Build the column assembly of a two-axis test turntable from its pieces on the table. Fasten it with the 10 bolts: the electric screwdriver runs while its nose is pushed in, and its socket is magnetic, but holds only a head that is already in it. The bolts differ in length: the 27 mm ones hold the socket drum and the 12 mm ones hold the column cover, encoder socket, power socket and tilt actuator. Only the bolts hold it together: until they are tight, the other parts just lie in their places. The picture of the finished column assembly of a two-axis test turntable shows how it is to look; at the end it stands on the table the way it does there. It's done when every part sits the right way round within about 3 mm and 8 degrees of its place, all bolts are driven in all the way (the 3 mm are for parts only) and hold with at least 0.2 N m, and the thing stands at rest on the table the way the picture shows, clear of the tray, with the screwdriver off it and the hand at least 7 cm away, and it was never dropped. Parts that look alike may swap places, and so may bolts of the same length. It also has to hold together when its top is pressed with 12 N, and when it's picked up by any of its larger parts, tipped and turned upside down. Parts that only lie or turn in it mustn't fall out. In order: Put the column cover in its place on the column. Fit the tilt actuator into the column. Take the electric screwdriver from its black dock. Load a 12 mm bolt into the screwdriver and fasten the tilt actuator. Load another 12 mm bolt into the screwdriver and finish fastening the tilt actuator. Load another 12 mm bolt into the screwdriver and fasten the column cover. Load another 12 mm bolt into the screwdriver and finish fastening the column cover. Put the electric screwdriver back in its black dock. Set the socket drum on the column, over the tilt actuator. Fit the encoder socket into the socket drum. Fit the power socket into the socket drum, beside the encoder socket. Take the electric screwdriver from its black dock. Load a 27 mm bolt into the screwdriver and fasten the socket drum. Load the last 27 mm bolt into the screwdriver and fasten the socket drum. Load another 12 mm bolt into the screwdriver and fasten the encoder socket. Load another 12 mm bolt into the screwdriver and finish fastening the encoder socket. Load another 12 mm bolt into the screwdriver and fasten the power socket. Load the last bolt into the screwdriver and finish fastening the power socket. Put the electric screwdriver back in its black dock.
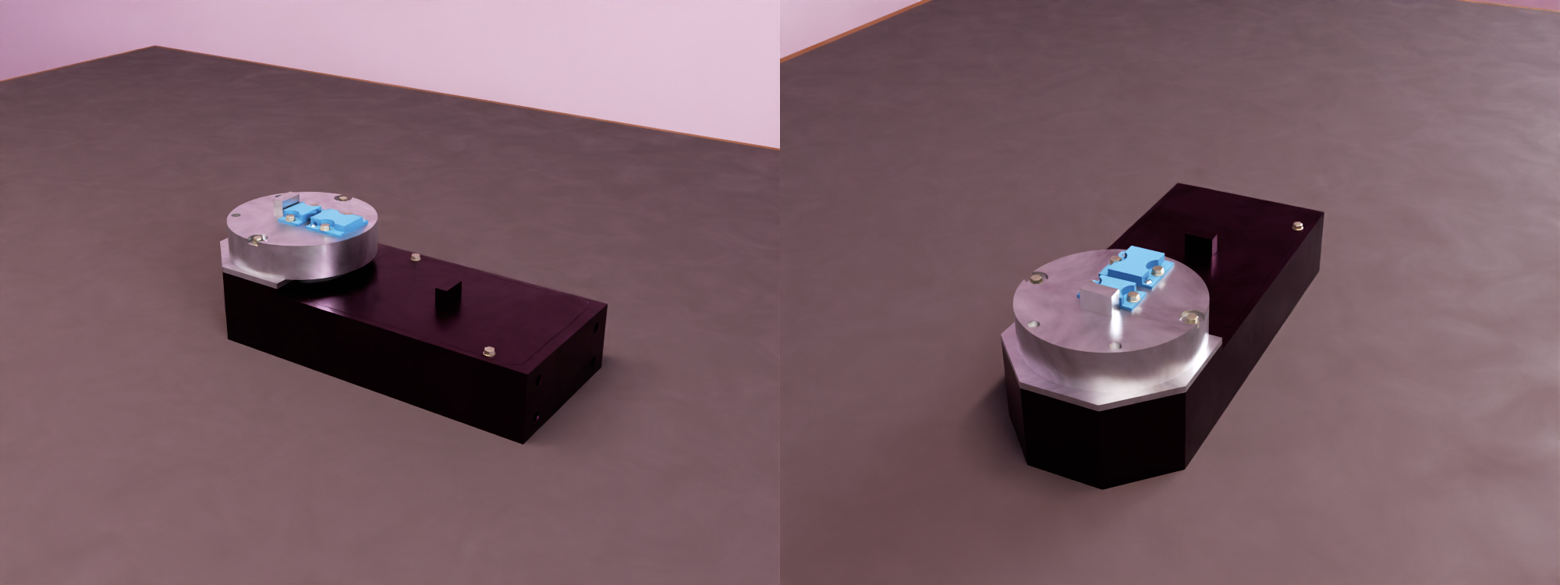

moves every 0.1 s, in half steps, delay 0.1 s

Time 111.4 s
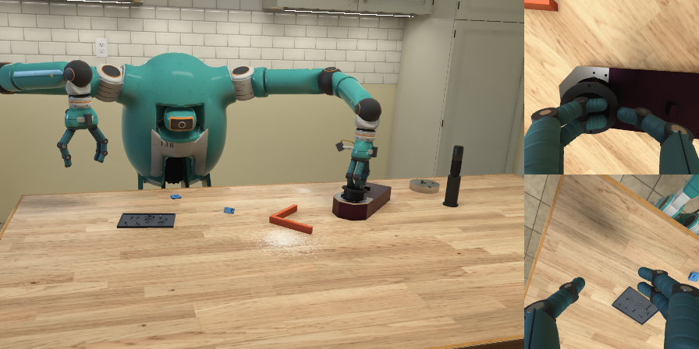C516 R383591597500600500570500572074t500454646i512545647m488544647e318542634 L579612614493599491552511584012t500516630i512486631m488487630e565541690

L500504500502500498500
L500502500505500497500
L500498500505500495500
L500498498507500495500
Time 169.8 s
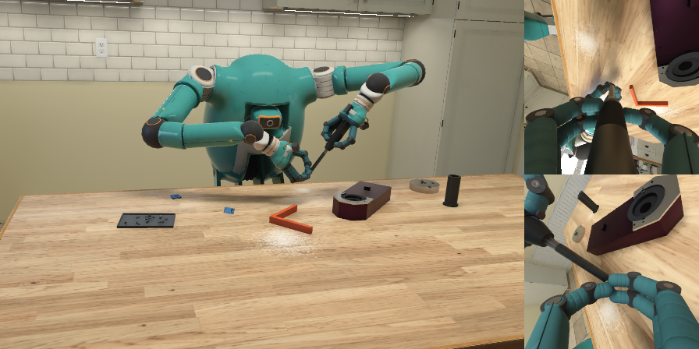C516 R545607635579557521472564428000t500495629i512505630m488504630e426580639 L560584637441579485548519414021t500520629i512482631m488483631e638532707

L508488502
L512484503
L515478505
R500502500 L513480505
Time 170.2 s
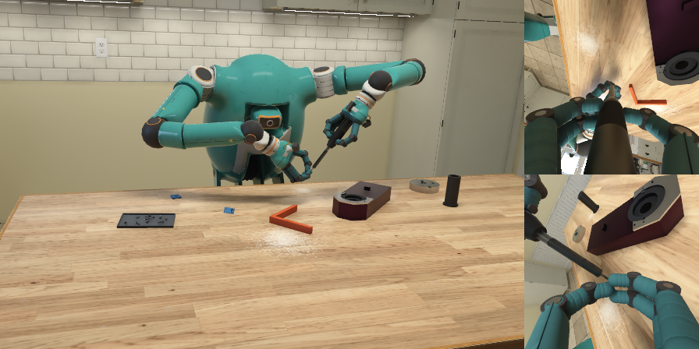C516 R545607635579557521472564428000t500495629i512504630m488504630e426580639 L562581638441579485548519414020t500520629i512483631m488483631e639532708

hold
hold
L500498500
hold
hold
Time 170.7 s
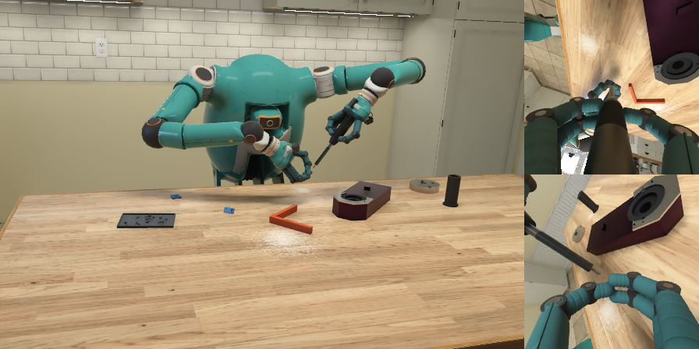C516 R545607635579557521472564428000t500495629i512504630m488504630e426580639 L563579638441579484548519414020t500520629i512483631m488483631e639531710

hold
hold
hold
hold
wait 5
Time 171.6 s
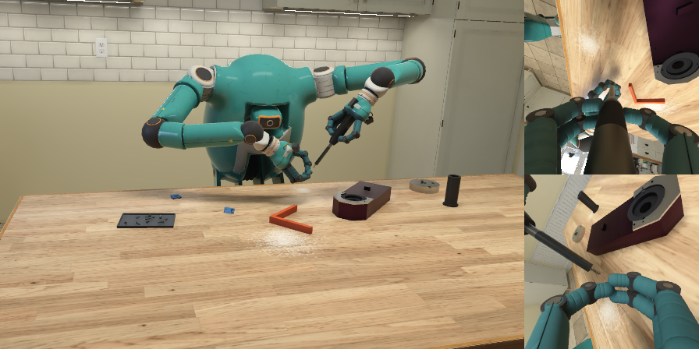C516 R545607635579557521472564428000t500495629i512504630m488504630e426580639 L564579638441579484548519414020t500520629i512483631m488483631e639531710

hold
hold
hold
hold
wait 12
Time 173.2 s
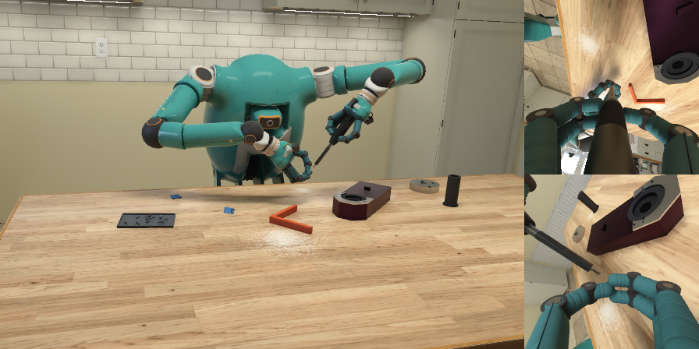C516 R545607635579557521472564428000t500495629i512504630m488504630e426580639 L564579638441579484548519414020t500520629i512483631m488483631e639531710

hold
hold
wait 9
R494496499t500500499i500501500m500501500 L503496497501500496500
R486490497t500496500i500505500m500504500 L504494491502500492500
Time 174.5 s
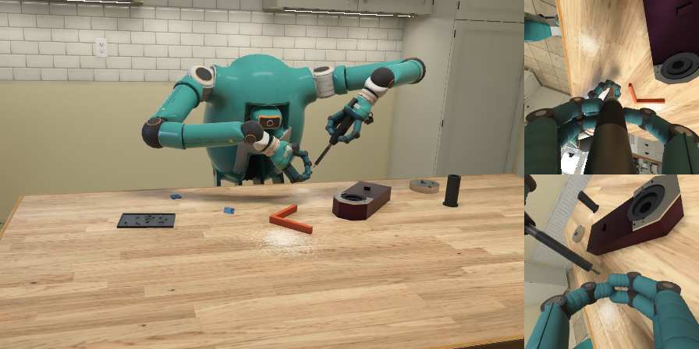C516 R545607635579557521472564428000t500495629i512504630m488504630e426580639 L564579638441580485548519414020t500520629i512482631m488483631e639531710

R470486489502502502500t500492501i500508501m500508501 L506492473506500483500
R453484480505504507500t500492502i500508501m500508501 L508494453508500471500e464478437
R437490470512508513500t500494501 L508498434511500457500
R424498463518514520500m500503500 L509500422513500448500
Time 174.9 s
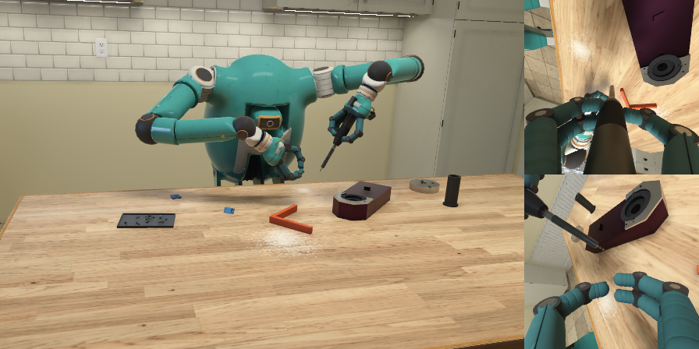C516 R537604632578560520468565431007t500487630i512512631m488511631e421577639 L566579630456589489551515415020t500520629i512483631m488483631e635528701

R415504455521518527500 L507502420513500448500
R412510453524522530500 L505510428512498452500
R410512452524524530500 L503516447508498463500
R410512452522524531500 L502522470505500478500
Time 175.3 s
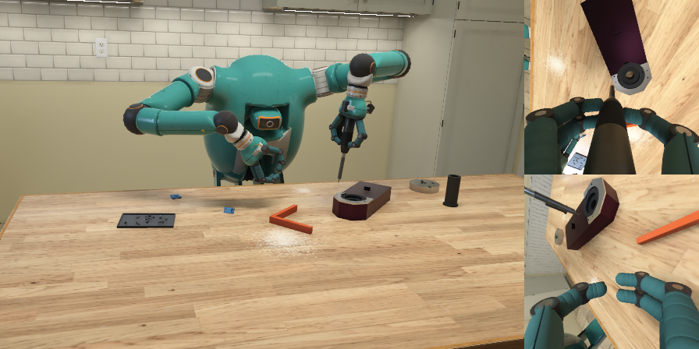C516 R518606622568571520446567449010t500485630i512513631m488513631e412570641 L568581614490600498555504416020t500520629i512483631m488483631e616523680

R410512454520526531500e474458507 L503524486502500490500
R410512452518528530500 L503526497
R408514452518528532500 L500522500
R410512452516528532500 L500516502
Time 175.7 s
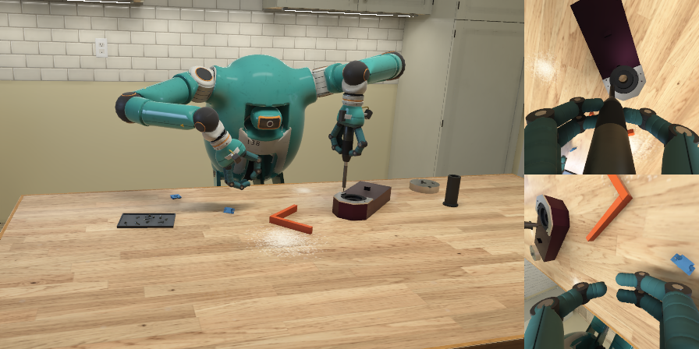C516 R497609611554582520423557472011t500485630i512513631m488513631e405562643 L568586612497600500555502416020t500520629i512483631m488483631e610525674

R410512452514530532500
R412512453514530530500 L500502500
R412514453512532531500
R410516452510532531500
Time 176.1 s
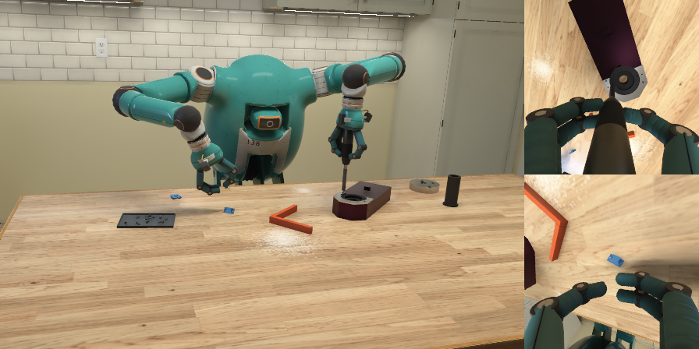C516 R477612600538590519408539498011t500485630i512513631m488513631e403557644 L568588612497600500555501416020t500520629i512483631m488483631e611526674

R410514450508532530500
R410512450506532530500e508482493
R412512453504534529500
R412512454503534531500
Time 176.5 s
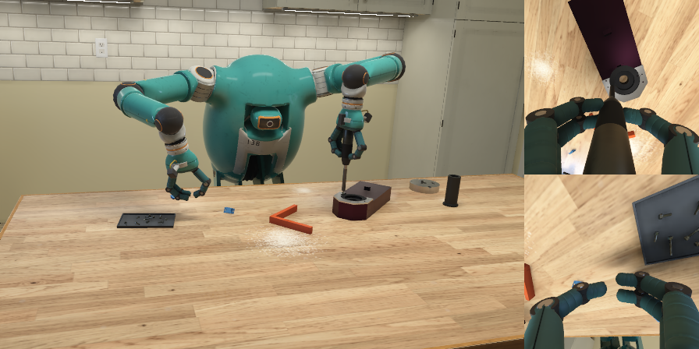C516 R456615589521596517404517524011t500485630i512513631m488513631e404554643 L568588612497600500555501416020t500520629i512483631m488483631e611526674

R415516455502532531500
R417516456498532528500
R430518465499528522500 L500498500
R449522473499520516500
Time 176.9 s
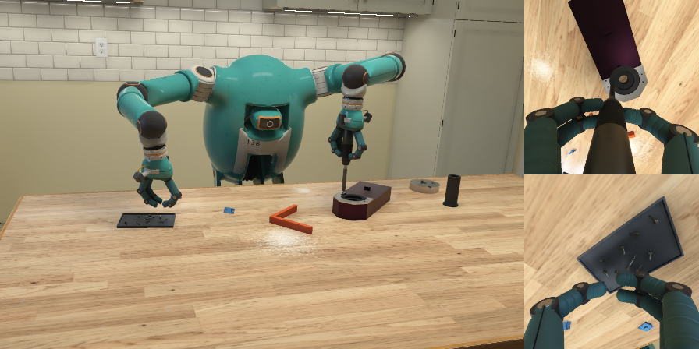C516 R437619579505599515412497547011t500485630i512513631m488513631e408553641 L568588612497600500555501416020t500520629i512483631m488483631e611526674

R471528484497510512500
R489530494499504506500
R498526500
R500520500
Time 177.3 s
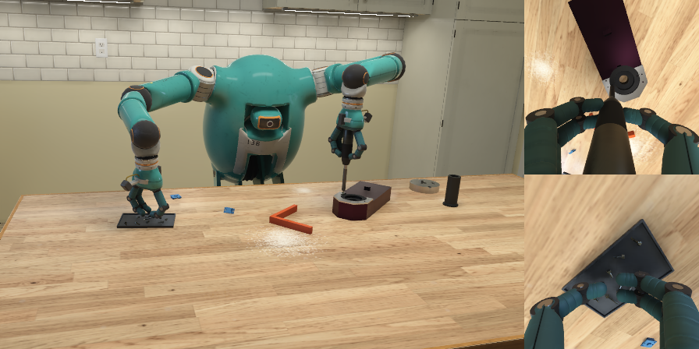C516 R431625576499599515416491554011t500485630i512513631m488513631e411556639 L568588612497600500555501416020t500520629i512483631m488483631e611526674

hold
R502504500
hold
hold
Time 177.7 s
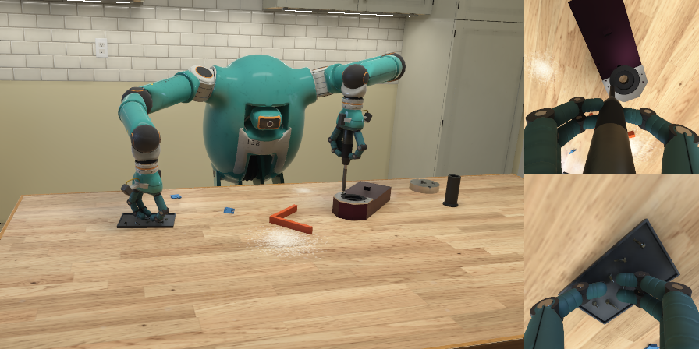C516 R431627576499599514416491554011t500485630i512513631m488513631e411557639 L568588612497600500555501416020t500520629i512483631m488483631e611526674

hold
hold
hold
hold
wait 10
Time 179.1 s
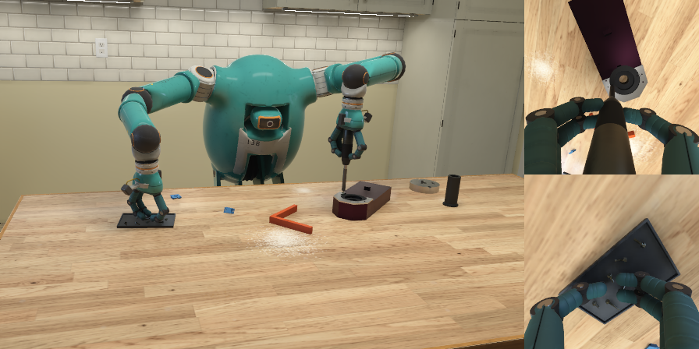C516 R431627576499599514416491554011t500485630i512513631m488513631e411557639 L568588612497600500555501416020t500520629i512483631m488483631e611526674

hold
hold
hold
hold
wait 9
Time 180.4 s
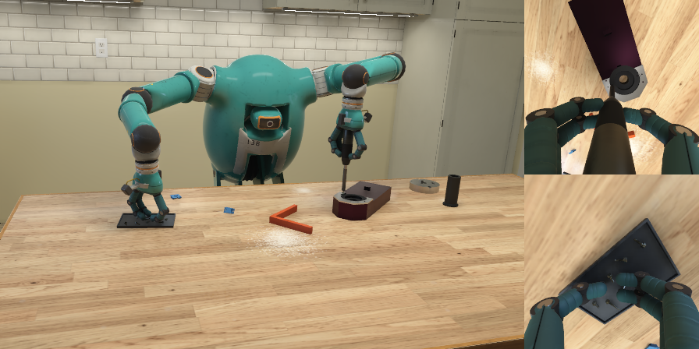C516 R431627576499599514416491554011t500485630i512513631m488513631e411557639 L568588612497600500555501416020t500520629i512483631m488483631e611526674

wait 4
L500502502
L500504502
L500504500
L500504500
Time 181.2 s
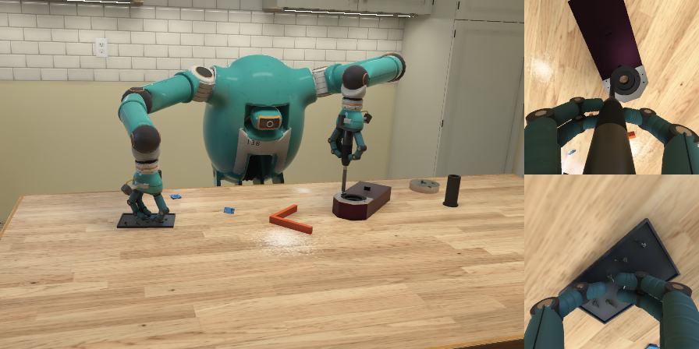C516 R431627576499599514416491554011t500485630i512513631m488513631e411557639 L568589612497600500555501416020t500520629i512483631m488483631e611526674

L500504500
L500502500
hold
hold
hold
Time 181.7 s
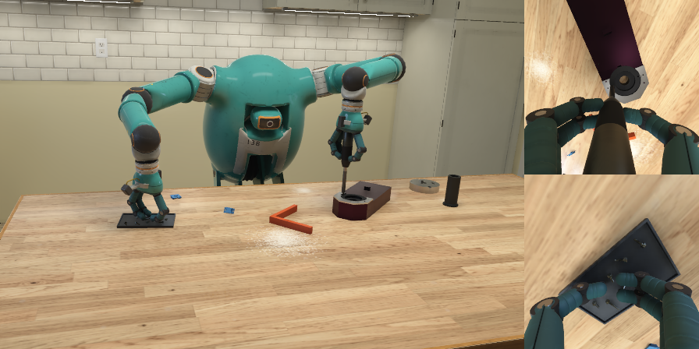C516 R431627576499599514416491554011t500485630i512513631m488513631e411557639 L568589612497600500555501416020t500520629i512483631m488483631e611527674

hold
Lt500487492
hold
hold
hold
hold
hold
hold
Lt500487493
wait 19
L500502500
L500508500
L500512500
L498512500
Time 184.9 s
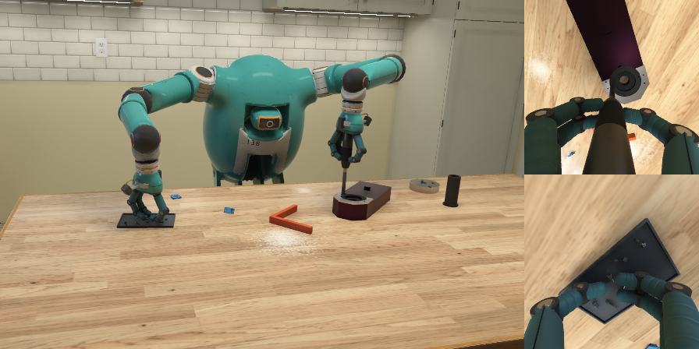C516 R431627576499599514416491554011t500485630i512513631m488513631e411557639 L568591612497600500555501416020t500520629i512483631m488483631e611527674

L500512500
R500500500
hold
hold
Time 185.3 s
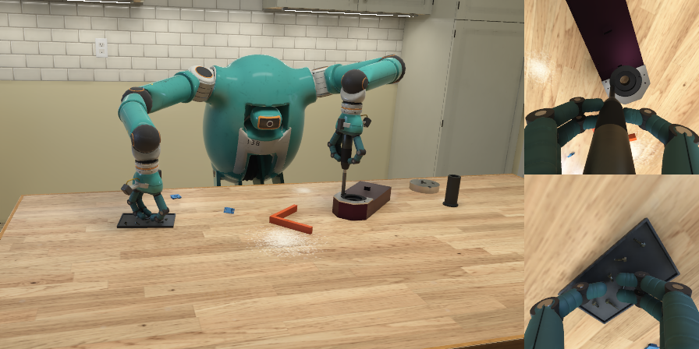C516 R431627577499599514416491554011t500485630i512513631m488513631e411557639 L568591612497600500555501416020t500520629i512483630m488483630e611528674

hold
L502510500
L500512500
L500512500
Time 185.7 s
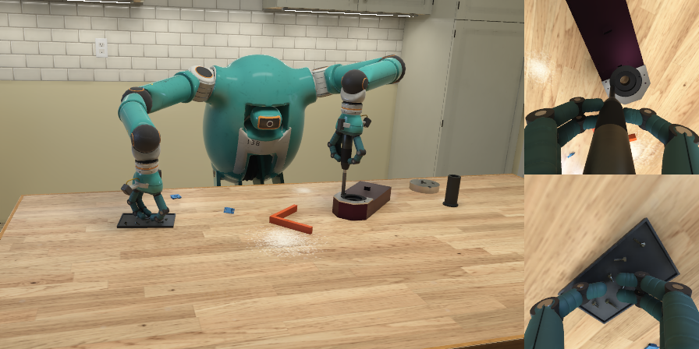C516 R431627577499599514416491554011t500485630i512513631m488513631e411557639 L568592612497600500555501416020t500520629i512483630m488483630e611528674

L502512500
L502512500
L502512500
L502514500
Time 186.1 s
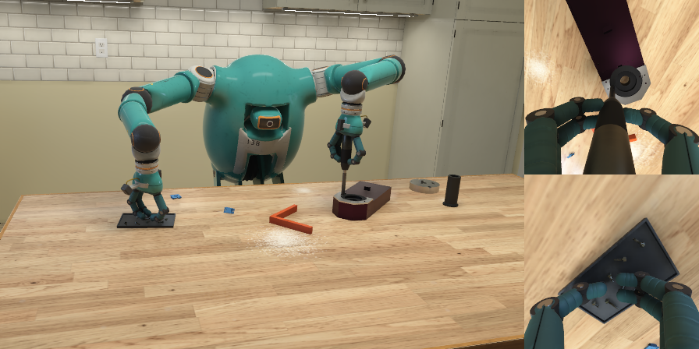C516 R431627577499599514416491554011t500485630i512513631m488513631e411557639 L568592612497600500555501416020t500521629i512483630m488483630e611528674

hold
hold
Li500513494
L502514500
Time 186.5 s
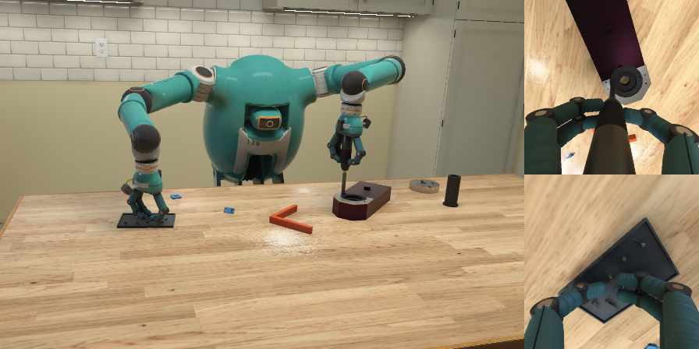C516 R431626577499599514416491554011t500485630i512513631m488513631e411557639 L568592612497600500555501416020t500521629i512483630m488483630e611528674

hold
Lm500511495
hold
hold
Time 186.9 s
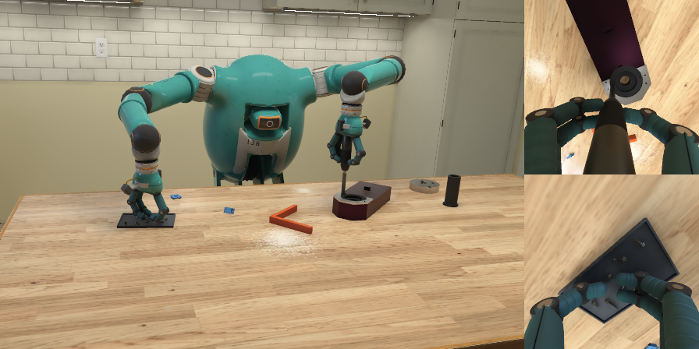C516 R431626577499599514416491554011t500485630i512513631m488513631e411557639 L568592612497600500555501416020t500521629i512483630m488483630e611528674

L502514500
hold
hold
hold
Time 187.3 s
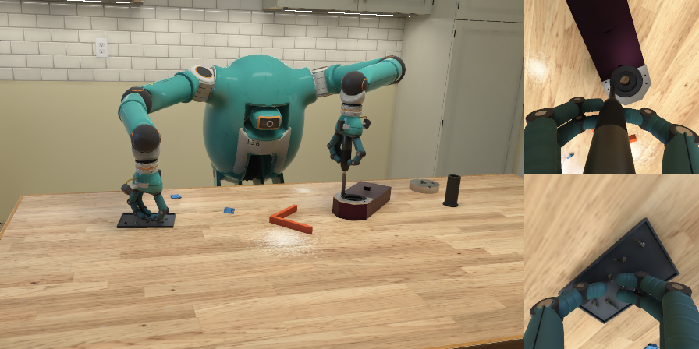C516 R431626577499599514416491554011t500485630i512513631m488513631e411557639 L568592612497600500555501416020t500521629i512483630m488483630e611528674

L502514500
hold
hold
L502514500
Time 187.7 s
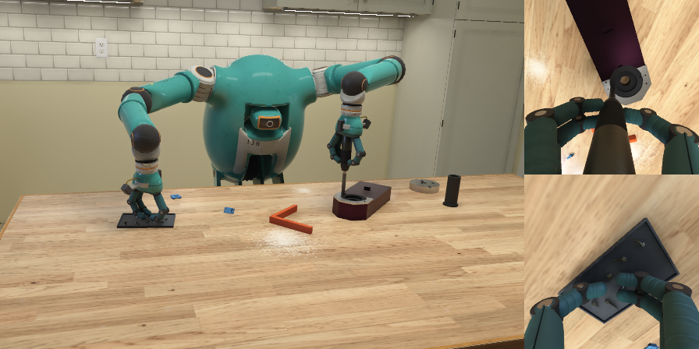C516 R431626577499599514416491554011t500485630i512513631m488513631e411557639 L568593612497600500555501416020t500521629i512483630m488483630e611528674

hold
hold
L502514500
hold
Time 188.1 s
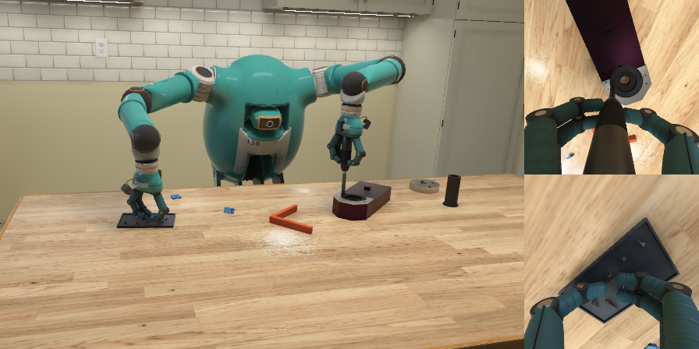C516 R431626577499599514416491554011t500485630i512513631m488513631e411557639 L568593612497600500555501416020t500521629i512483630m488483630e611528674

hold
L502514500
hold
hold
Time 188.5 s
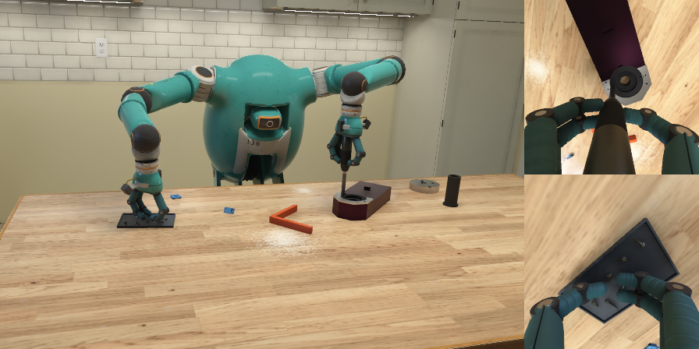C516 R431626577499599514416491554011t500485630i512513631m488513631e411557639 L568593612497600500555501416020t500521629i512483630m488483630e611528674

R500504500
R502510500500498500500 L502514500
R502512500500496500500
R502510500
